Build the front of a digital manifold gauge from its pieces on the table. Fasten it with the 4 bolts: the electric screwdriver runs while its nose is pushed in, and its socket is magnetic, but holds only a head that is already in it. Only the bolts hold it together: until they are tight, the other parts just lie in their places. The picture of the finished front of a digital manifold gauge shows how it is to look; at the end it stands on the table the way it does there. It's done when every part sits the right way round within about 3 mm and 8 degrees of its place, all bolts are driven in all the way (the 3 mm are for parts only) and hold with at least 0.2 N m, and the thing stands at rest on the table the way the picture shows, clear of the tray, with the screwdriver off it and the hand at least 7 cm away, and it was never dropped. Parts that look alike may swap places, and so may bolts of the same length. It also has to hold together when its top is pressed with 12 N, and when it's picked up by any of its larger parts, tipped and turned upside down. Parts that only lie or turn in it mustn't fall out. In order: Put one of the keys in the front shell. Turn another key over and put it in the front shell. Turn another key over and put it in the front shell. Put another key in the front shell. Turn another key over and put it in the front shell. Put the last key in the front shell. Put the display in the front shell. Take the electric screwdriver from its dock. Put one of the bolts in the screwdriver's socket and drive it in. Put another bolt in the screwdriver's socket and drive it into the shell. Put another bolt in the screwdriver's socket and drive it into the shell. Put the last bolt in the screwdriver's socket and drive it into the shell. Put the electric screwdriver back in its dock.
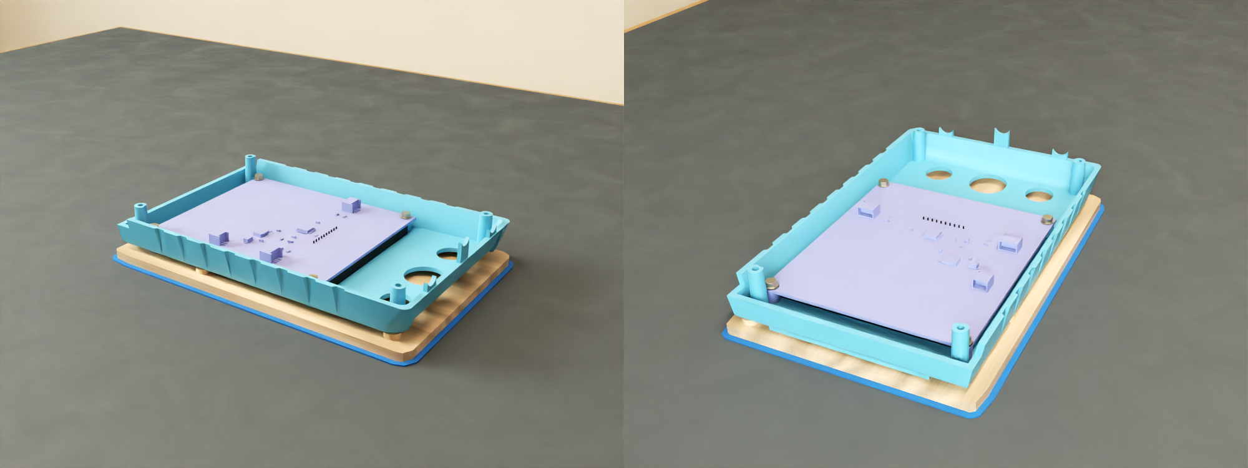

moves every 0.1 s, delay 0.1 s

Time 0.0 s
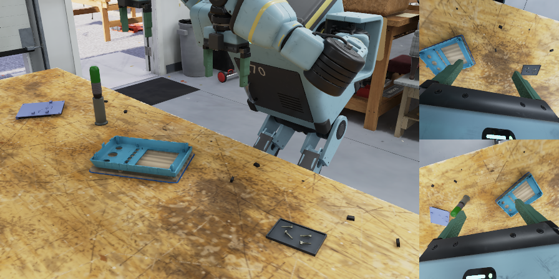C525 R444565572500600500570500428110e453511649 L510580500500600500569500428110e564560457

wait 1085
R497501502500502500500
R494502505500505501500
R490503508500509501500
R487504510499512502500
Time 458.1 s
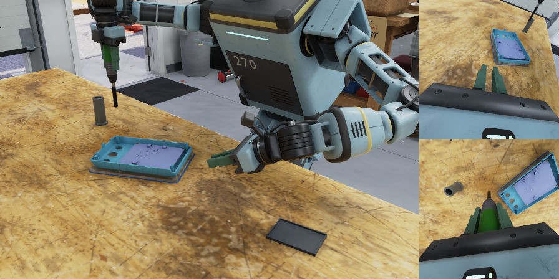C525 R419588568500600499574500432034e421557642 L499619464418542540544500590013e617588465

R470492542
R471491542
R473494540
R475498537
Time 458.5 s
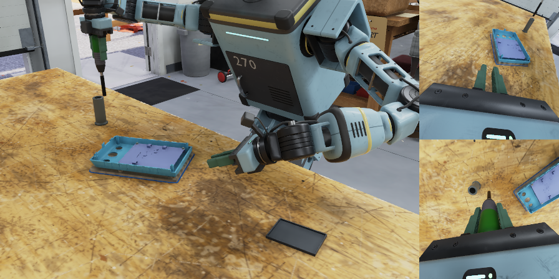C525 R406585587500600499574500432034e424557657 L499619464418542540544500590013e617588465

R481504528
R490511514
R497512504
R500506501
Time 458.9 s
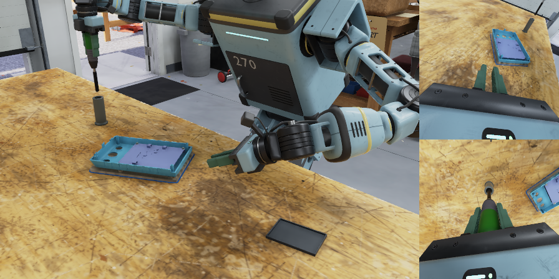C525 R401588594499600499574500432034e426559663 L499619464418542540544500590013e617588465

hold
hold
hold
hold
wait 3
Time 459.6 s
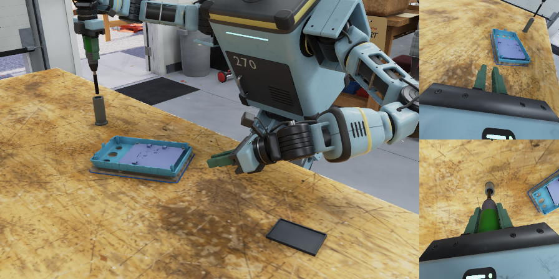C525 R401589595499600500574500432034e426559663 L499619464418542540544500590013e617588465

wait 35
R500504500
R500510499
R501515499
R501516499
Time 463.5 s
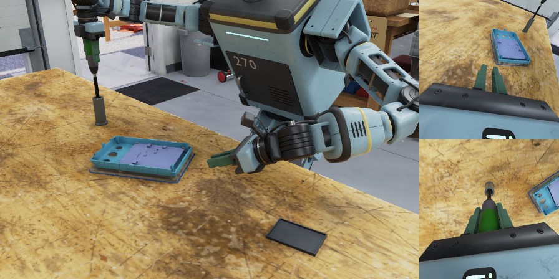C525 R401593594499600500574500432034e427560664 L499619464418542540544500590013e617588465

R500519499e502502504
R500524500
R500527500
R501529501
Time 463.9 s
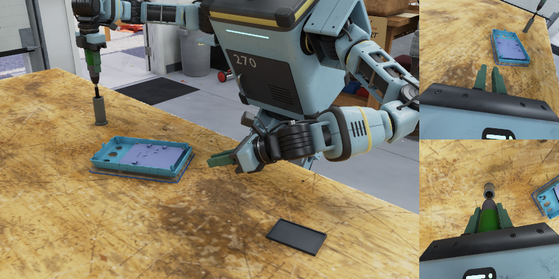C525 R401604594499600500574500432034e427562665 L499619464419542540544500590013e617588465

R501525500
R500522500
R500514500
hold
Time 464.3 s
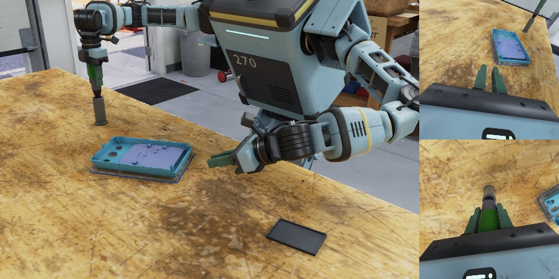C525 R401613594499600500574500432034e428565666 L499619464418542540544500590013e617588465

hold
hold
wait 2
R500500500
R500502500
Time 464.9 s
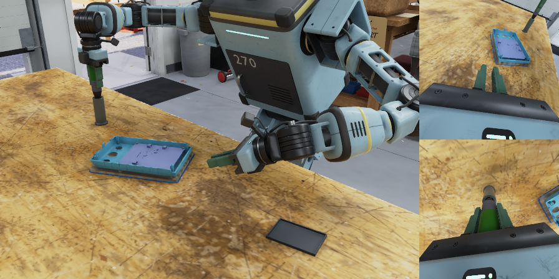C525 R401614594499600500574500432034e428565667 L499619464418542540544500590013e617588465

R500504500
R500504500
R500504500
R501504500
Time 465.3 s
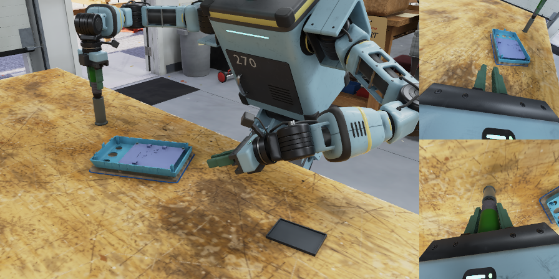C525 R401616594499600500574500432034e428565667 L499619464418542540544500590013e617588465

hold
R500502500
hold
R500499500
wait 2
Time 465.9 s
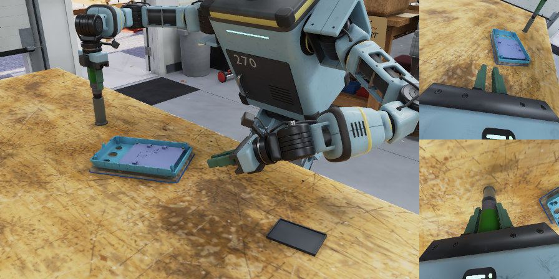C525 R401616594499600500574500432034e428566667 L499619464418542540544500590013e617588465

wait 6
R500500500500500500528
hold
hold
hold
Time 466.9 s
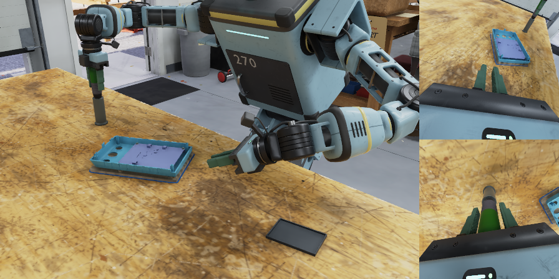C525 R401616594499600499574500432062e428566667 L499619464418542540544500590013e617588465

hold
hold
R500496500
R500486500
R500474500
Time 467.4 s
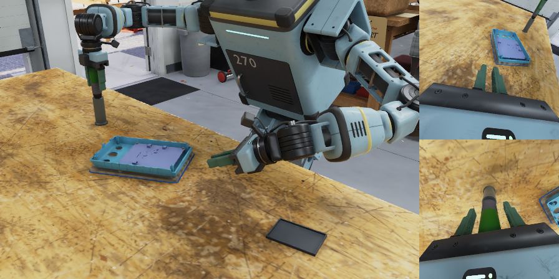C525 R401613594499600499574500432062e428565666 L499619464418542540544500590013e617588465

R500465500
R500461500
R500460500
R500464500
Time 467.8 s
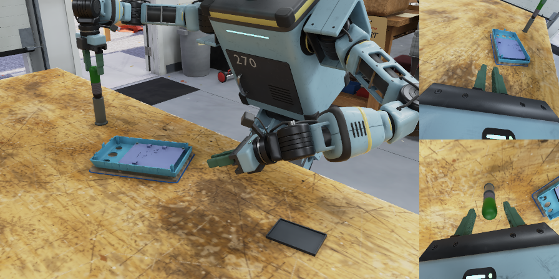C525 R401595594499600499574500432062e427562665 L499619464418542540544500590013e617588465

R500472500501500500500
R500482499
R500492500
hold
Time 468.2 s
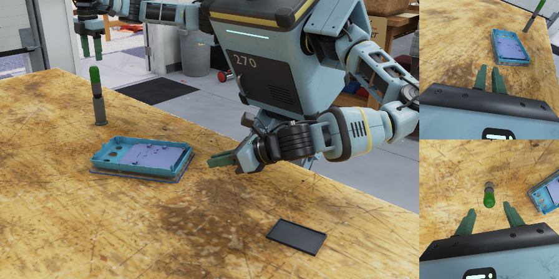C525 R401588594499600500574501432062e426560662 L499619464418542540544500590013e617588465

hold
hold
hold
hold
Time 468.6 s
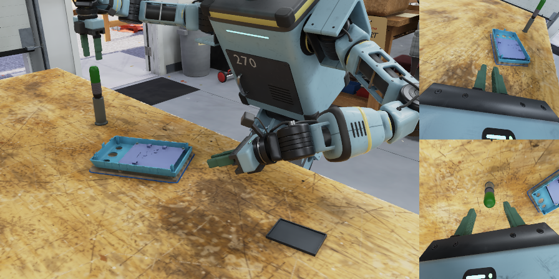C525 R401588594499600500574501432062e426560662 L499619464418542540544500590013e617588465

hold
hold
hold
hold
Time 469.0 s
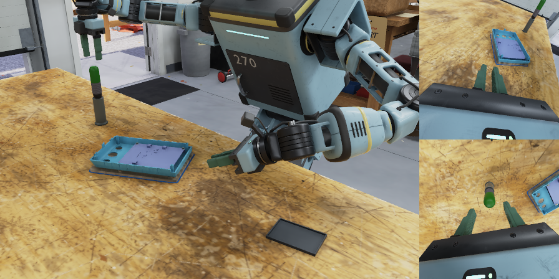C525 R401588594499600500574501432062e426560662 L499619464418542540544500590013e617588465

done
